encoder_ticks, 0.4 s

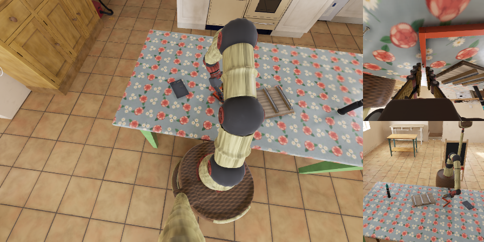R joints 19 32 31 82 -28 71 -23, 437 -270 811, -61 -27 -74, 39 -92 1, 12. Torso joints 155. Base. Camera 34 170 1623, 38 -13 -92, -31 -95 0
2262,2416,2402,2980,1727,2856,1782,12,155,0,0,2048

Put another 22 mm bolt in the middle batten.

2212,2616,2357,2840,1655,3118,1824,12,155,0,0,2048
